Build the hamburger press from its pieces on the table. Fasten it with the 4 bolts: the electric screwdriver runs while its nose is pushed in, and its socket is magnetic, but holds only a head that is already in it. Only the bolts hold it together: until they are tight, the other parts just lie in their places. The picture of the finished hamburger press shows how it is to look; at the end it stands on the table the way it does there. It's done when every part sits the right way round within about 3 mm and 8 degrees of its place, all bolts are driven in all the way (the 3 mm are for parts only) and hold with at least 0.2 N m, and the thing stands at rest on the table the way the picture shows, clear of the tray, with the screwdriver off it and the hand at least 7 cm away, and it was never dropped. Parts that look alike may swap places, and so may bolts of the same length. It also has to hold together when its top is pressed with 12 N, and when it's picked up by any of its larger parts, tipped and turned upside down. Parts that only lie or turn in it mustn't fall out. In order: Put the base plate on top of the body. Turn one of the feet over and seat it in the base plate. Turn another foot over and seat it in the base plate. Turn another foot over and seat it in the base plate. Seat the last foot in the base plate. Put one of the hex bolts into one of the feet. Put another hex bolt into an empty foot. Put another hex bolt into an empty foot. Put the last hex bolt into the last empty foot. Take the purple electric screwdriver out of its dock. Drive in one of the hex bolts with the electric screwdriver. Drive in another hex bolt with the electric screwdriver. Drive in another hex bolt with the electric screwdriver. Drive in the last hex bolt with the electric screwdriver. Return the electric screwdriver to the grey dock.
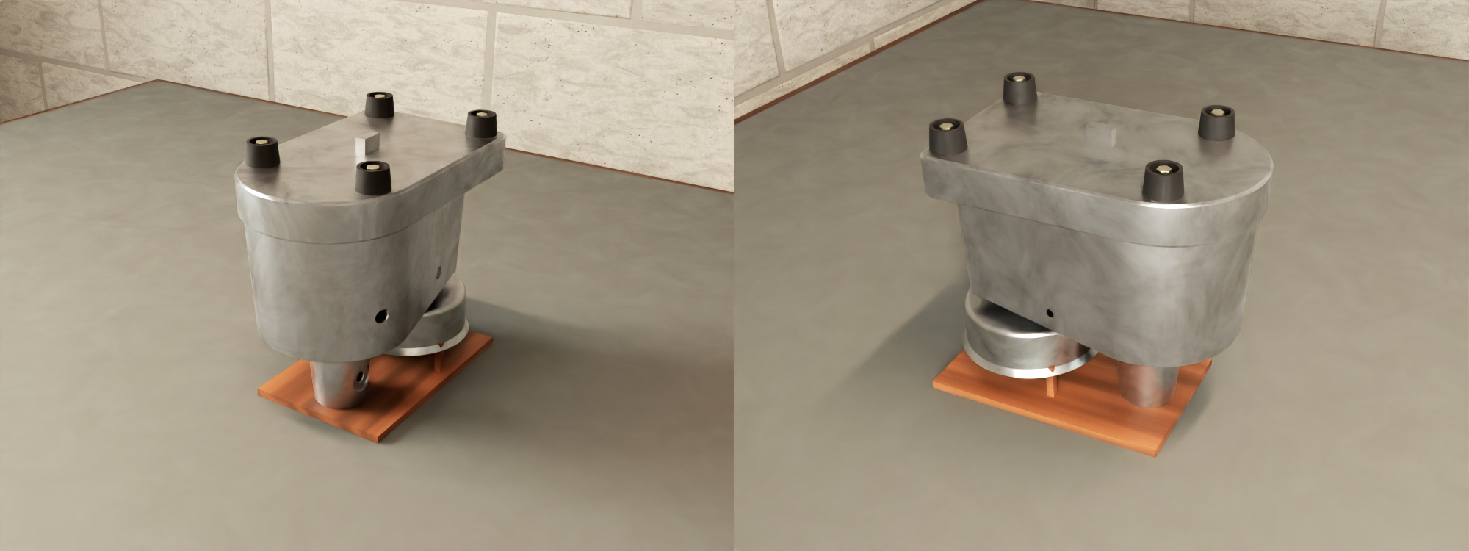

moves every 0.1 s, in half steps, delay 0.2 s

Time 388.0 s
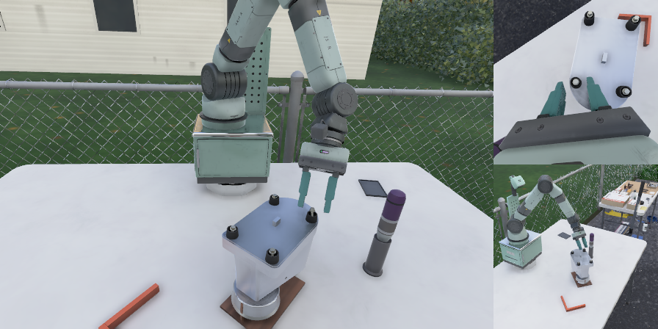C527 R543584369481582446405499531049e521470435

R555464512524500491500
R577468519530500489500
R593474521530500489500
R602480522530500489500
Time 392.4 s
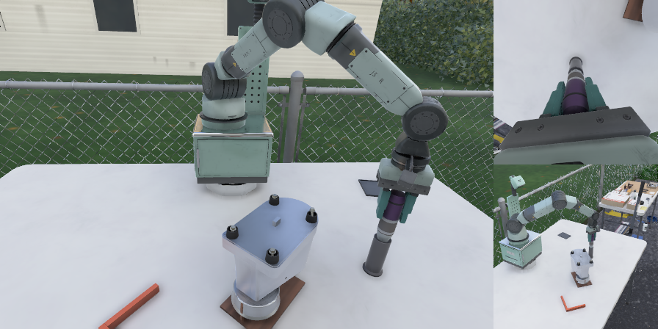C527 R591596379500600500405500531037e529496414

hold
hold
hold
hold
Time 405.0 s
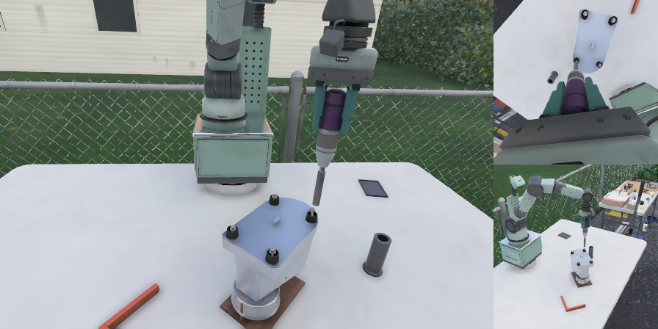C527 R543540367500600500405500531037e494466431

R498506501
R498504501
R498502501
R501502502
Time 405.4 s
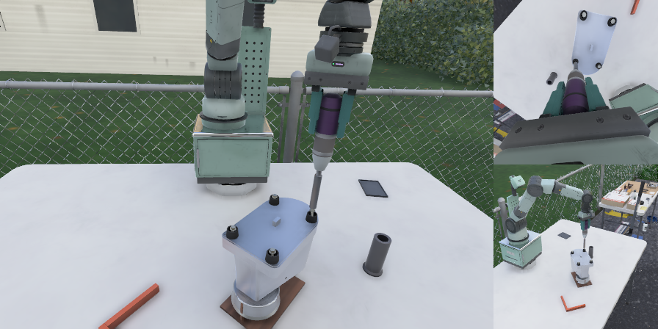C527 R542542367500600500405500531037e494466431

R501504502
R500506500
hold
R500506500
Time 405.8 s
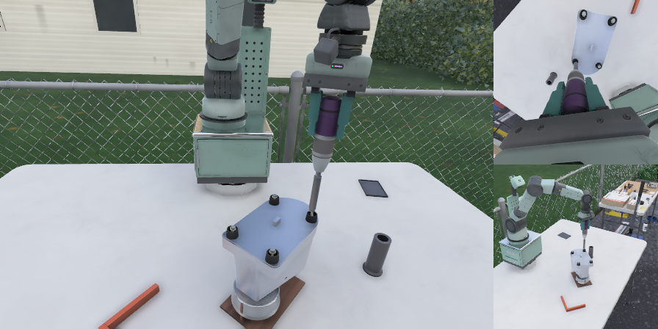C527 R542543367500600500405500531037e493466431

hold
hold
hold
hold
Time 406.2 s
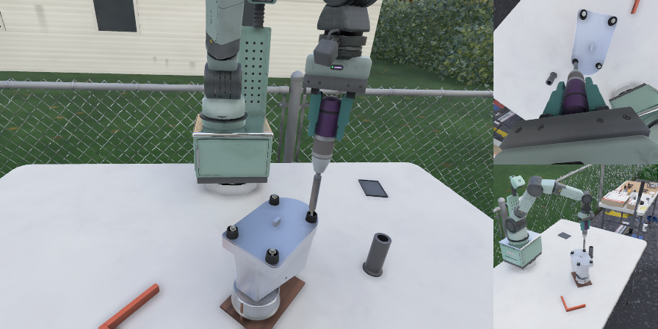C527 R542543367500600500405500531037e493466431

hold
hold
hold
hold
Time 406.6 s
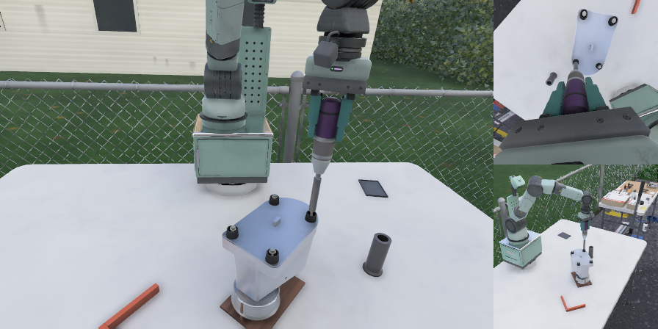C527 R542544367500600500405500531037e493466430

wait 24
R500494500
R502492499
hold
R500500500
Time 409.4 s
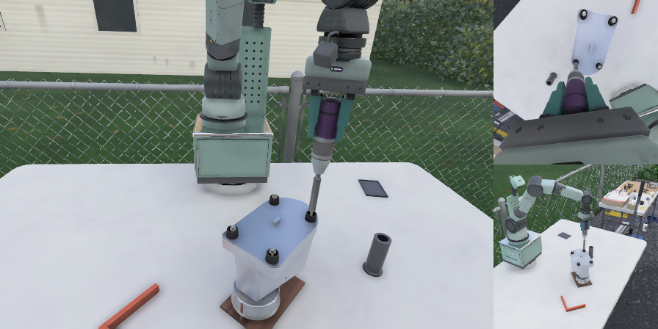C527 R542544367500600500405500531037e493466431

R500502500
hold
hold
R498498501
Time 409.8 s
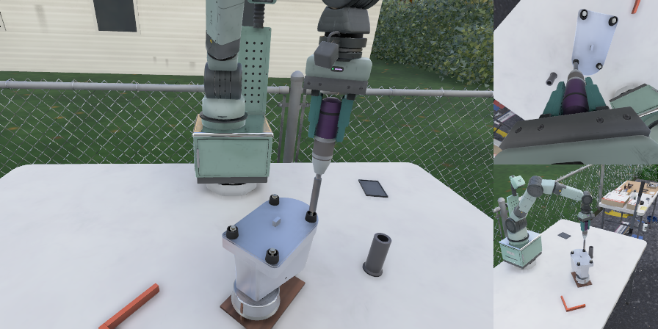C527 R542544367500600500405500531037e494466430

R500498500
hold
R500502500
R500504500
R500504500
R500504500
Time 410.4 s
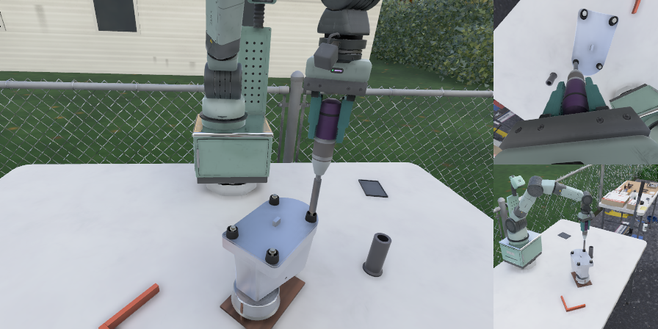C527 R542545367500600500405500531037e494466430

R500502500
R500502500
R500504500
R500506500
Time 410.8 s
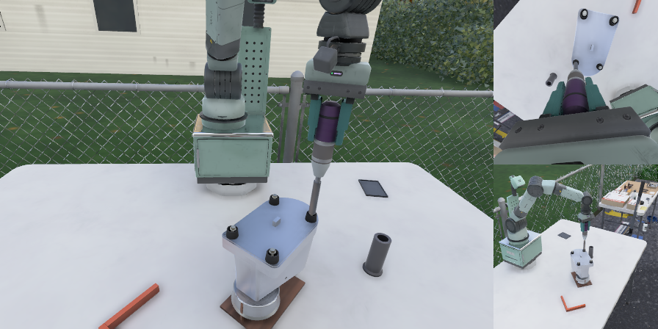C527 R542546367500600500405500531037e494466430

R501506502
R500506500
R500508500
hold
hold
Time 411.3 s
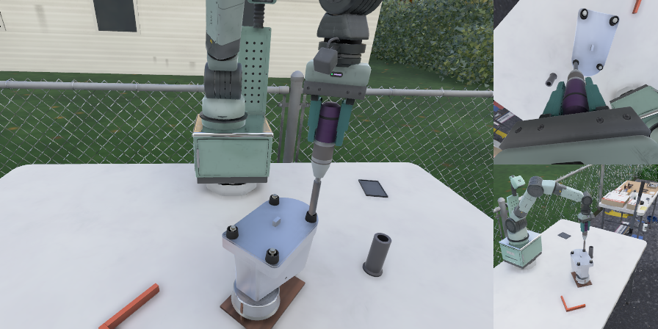C527 R542546367500600500405500531037e494466430

hold
hold
R500508500
hold
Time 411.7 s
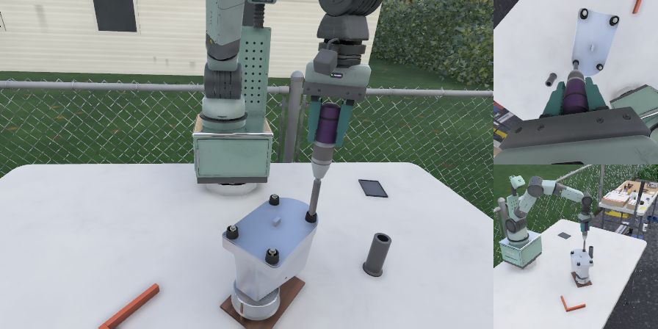C527 R542546367500600500405500531037e494466430

R498508501
R498508501
hold
R500508500
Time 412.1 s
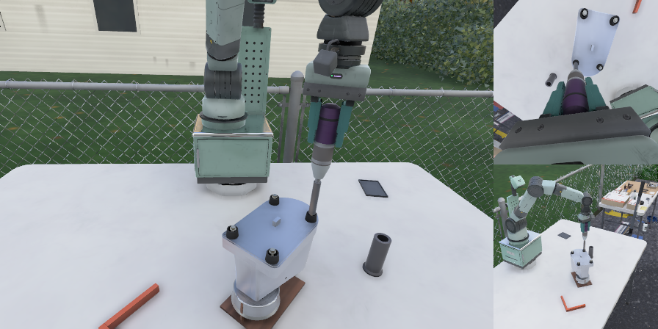C527 R542547367500600500405500531037e494466430

hold
hold
hold
R498508501
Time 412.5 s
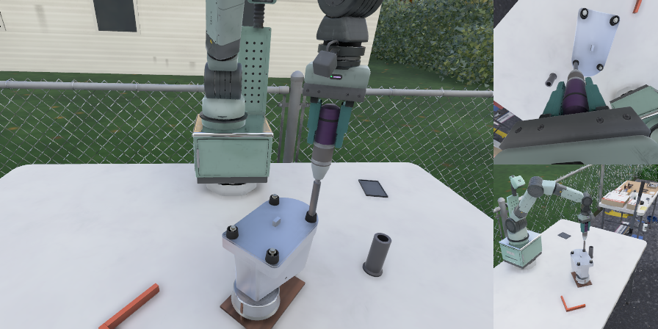C527 R542547367500600500405500531037e494467430

hold
hold
R500508500
hold
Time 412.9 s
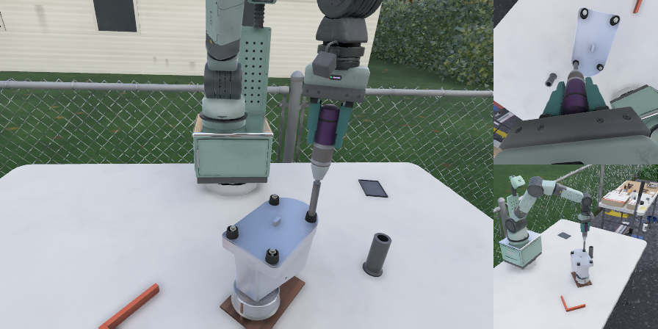C527 R542547367500600500405500531037e494467430

R500510500
hold
hold
hold
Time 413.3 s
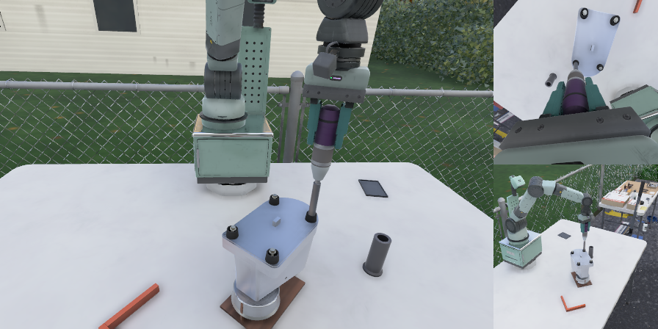C527 R542547367500600500405500531037e494467429

R500508500
R500510500
hold
hold
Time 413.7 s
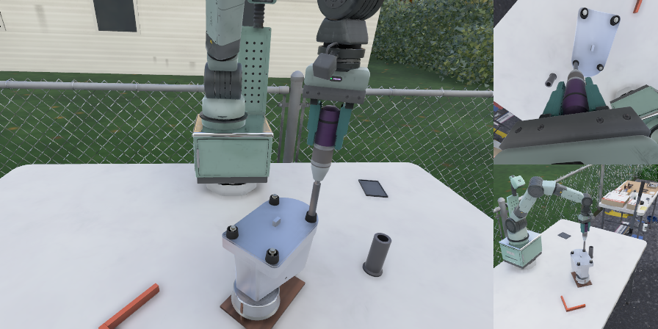C527 R542548367500600500405500531037e494467429

hold
hold
hold
hold
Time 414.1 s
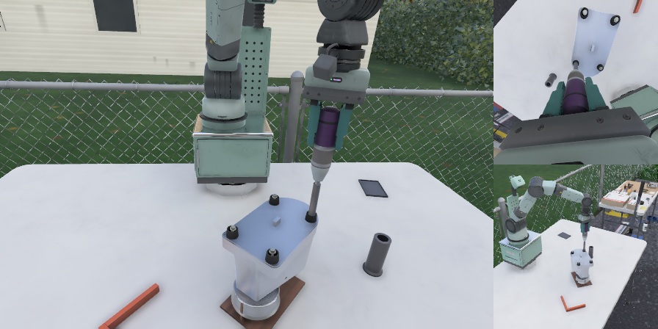C527 R542548367500600500405500531037e494467429

hold
hold
hold
hold
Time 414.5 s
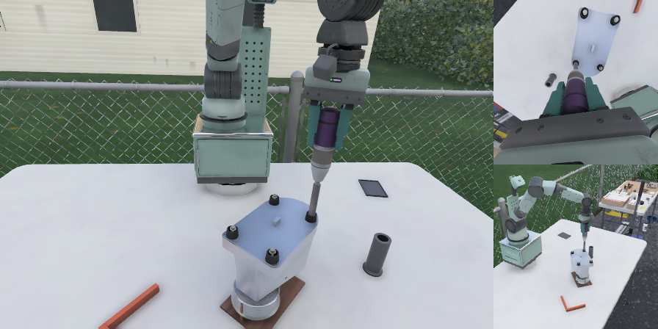C527 R542548367500600500405500531037e494467429

hold
hold
hold
hold
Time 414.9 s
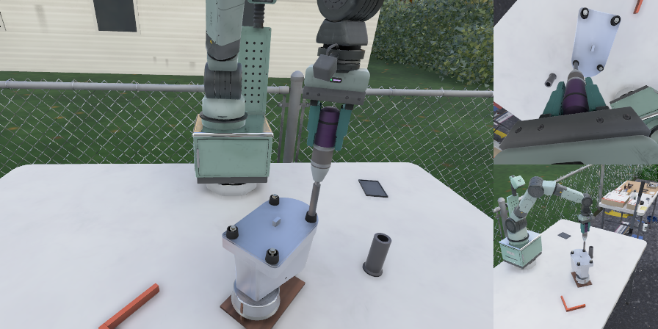C527 R542548367500600500405500531037e494467429

hold
hold
hold
hold
hold
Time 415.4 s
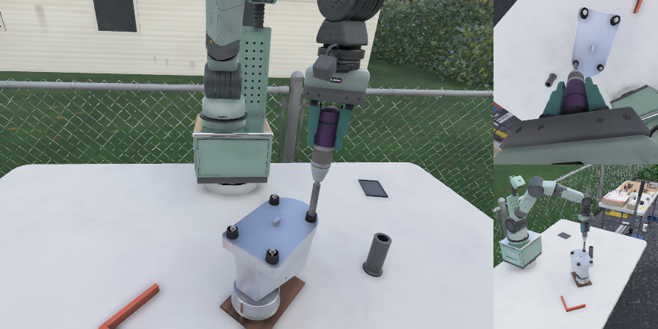C527 R542548367500600500405500531037e494467429

hold
hold
hold
hold
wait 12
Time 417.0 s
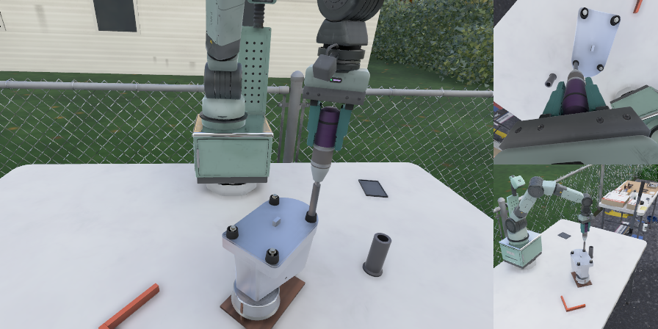C527 R542548367500600500405500531037e494467429

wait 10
R498498501
R498484501
R493472492
R482458479
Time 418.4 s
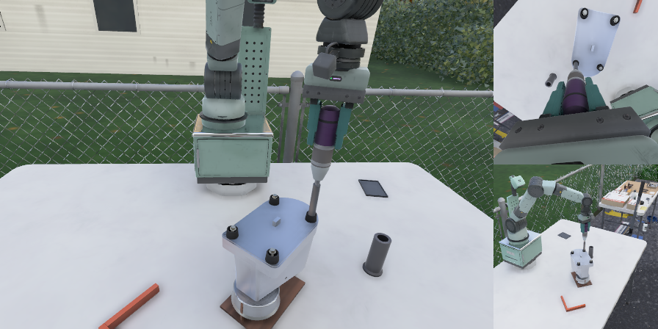C527 R542547367500600500405500531037e494467429

R463458458
R449464436
R443476425
R442484423
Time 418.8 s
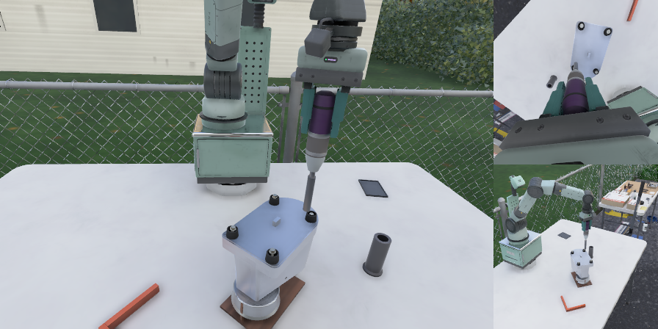C527 R536539360500600500405500531037e492467429

R451496437
R466506455
R480512473
R491514486
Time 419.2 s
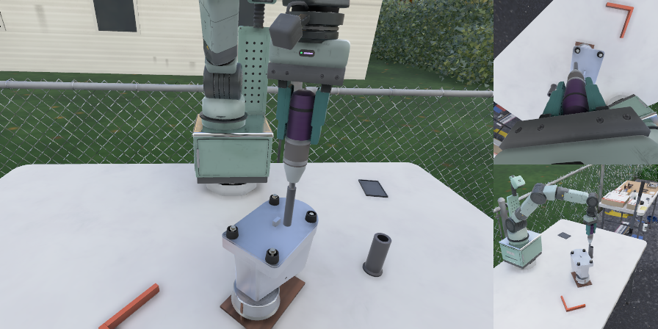C527 R525537345500600500405500531037e489474420

R496510495
hold
hold
hold
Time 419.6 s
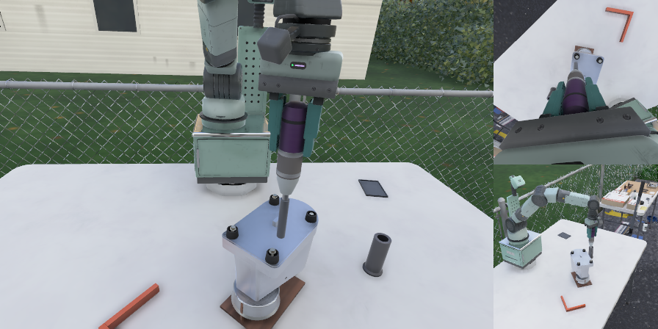C527 R522540343500600500405500531037e489477417

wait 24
R497498497
R494500494
R493500492
R493500492
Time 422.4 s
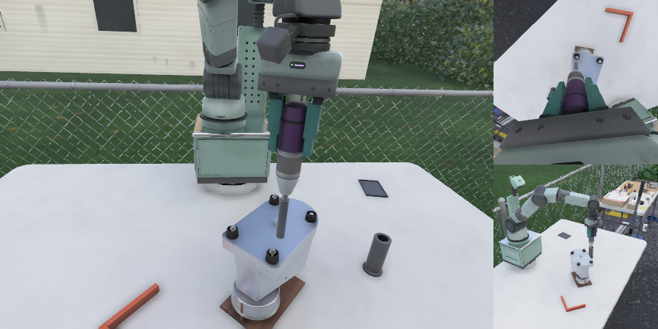C527 R522540342500600500405500531037e489477417

R493502492
R494502494
R494502494
R494504494
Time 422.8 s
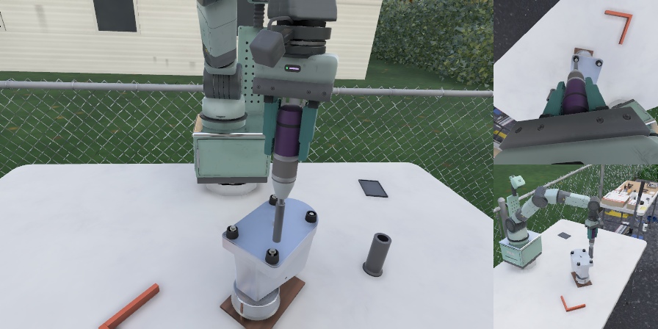C527 R520541340500600500405500531037e488478416

R494504494
R496504495
R497506499
R500506500
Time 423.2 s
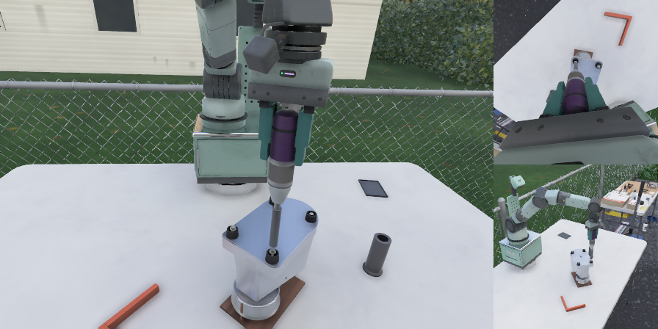C527 R519542339500600500405500531037e488479415

R500504500
R500504500
R500504500
R500504500
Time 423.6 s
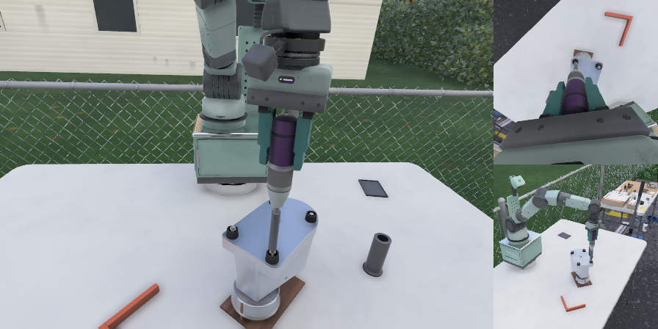C527 R519544339500600500405500531037e488479414

R500504500
R500508500
R500508500
R500508500
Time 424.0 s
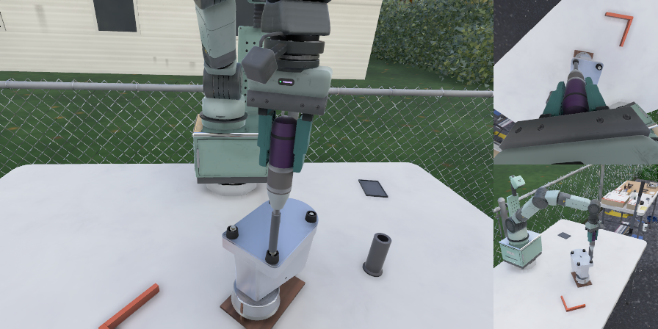C527 R519544339500600499405500531037e487479414

R500510500
hold
R498508501
R499510503
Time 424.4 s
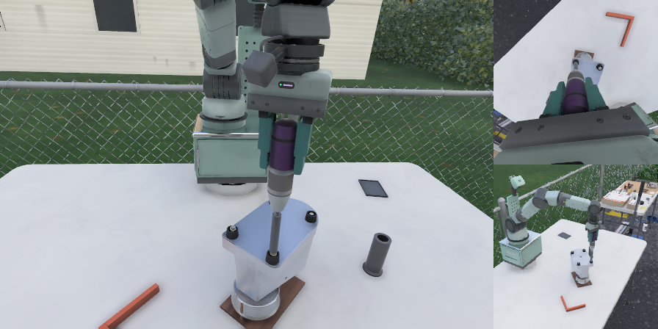C527 R519545339500600499405501531037e487480414

hold
R500506500
hold
R500506500
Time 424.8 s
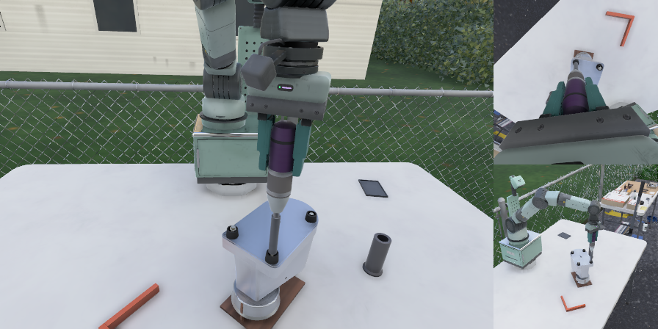C527 R519546339500600500405500531037e487480414

hold
R500508500
hold
hold
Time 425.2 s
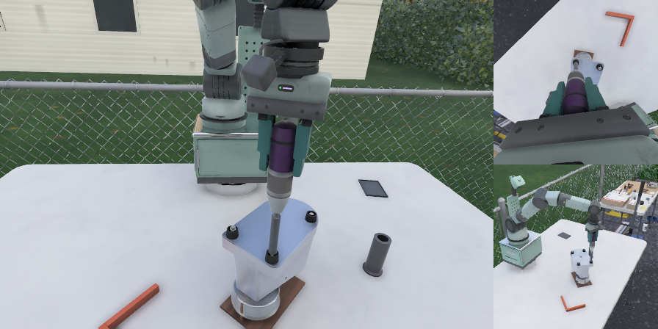C527 R519546339500600500405500531037e487480414

R500508500
hold
R498508501
R498508501
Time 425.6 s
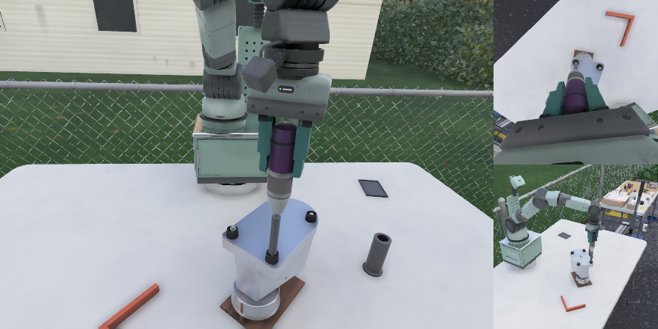C527 R519546339500600500405500531037e487480414

R500508500
R500508500
hold
R500508500
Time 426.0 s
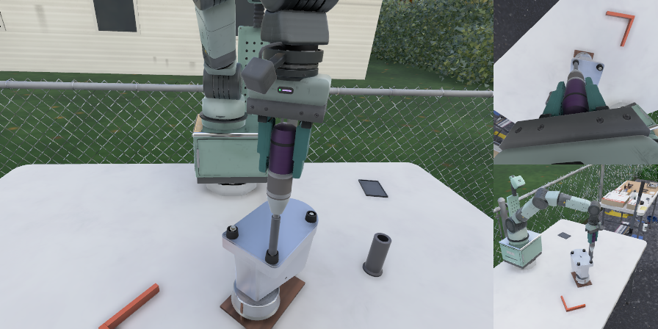C527 R519547339500600500405500531037e487480414

R500510500
hold
hold
hold
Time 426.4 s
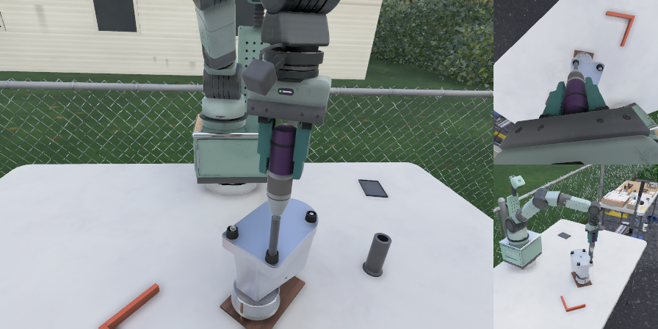C527 R519547339500600500405500531037e487480414

R500508500
hold
R500508500
hold
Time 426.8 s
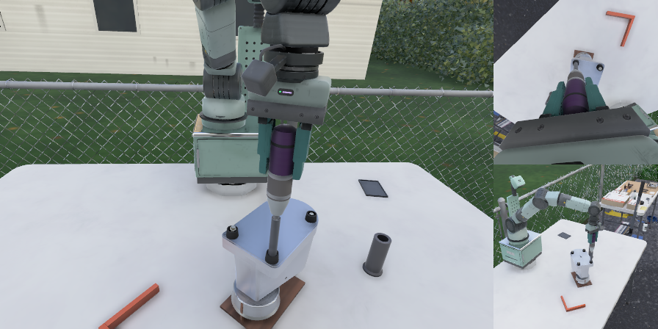C527 R519547339500600500405500531037e487480414

R500508500
hold
R500510500
hold
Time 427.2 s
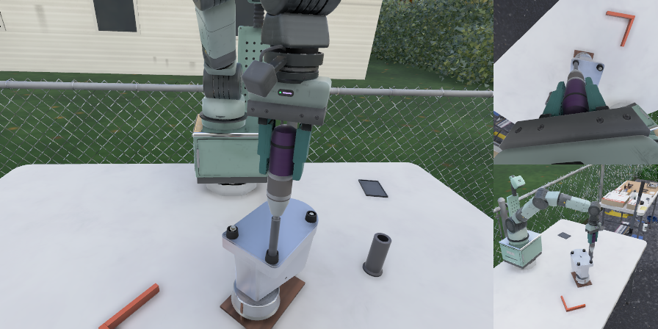C527 R519547339500600500405500531037e487480414

hold
R499508498
hold
hold
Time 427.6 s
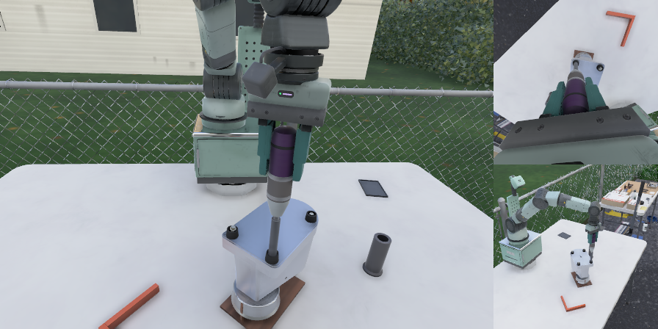C527 R519548339500600500405500531037e487480414

hold
hold
hold
hold
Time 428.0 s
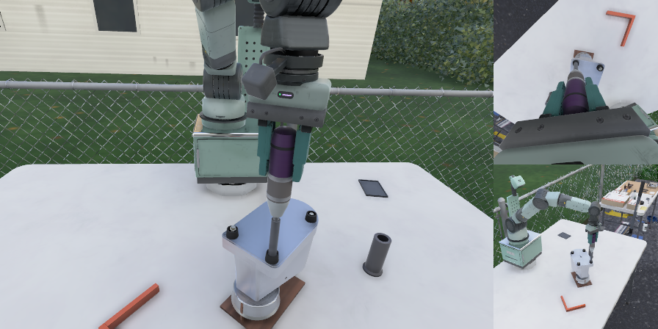C527 R519548339500600500405500531037e487480413

hold
R500506500
hold
hold
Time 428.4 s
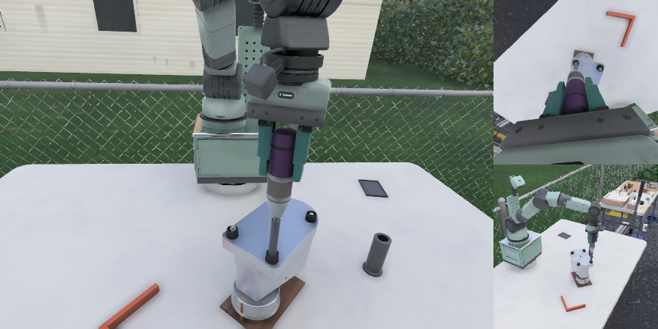C527 R519548339500600500405500531037e487480413

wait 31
R500500500
R499488498
R494476502500504500500
R487466511498510501500
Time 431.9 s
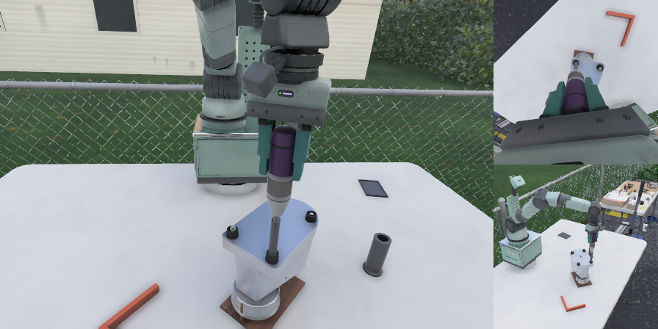C527 R519547339500600500405500531037e487480413

R471464525499516503500
R453466541500522500500
R446472545500526500500
R456482537500522500500
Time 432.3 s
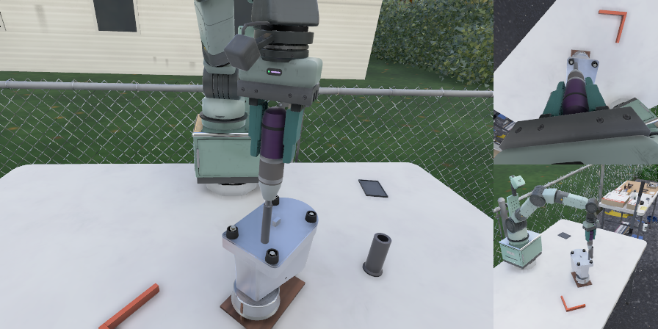C527 R514541343500600499408500540037e486476417

R471494525500516500500
R484504514501510502500
R492506507501506502500
hold
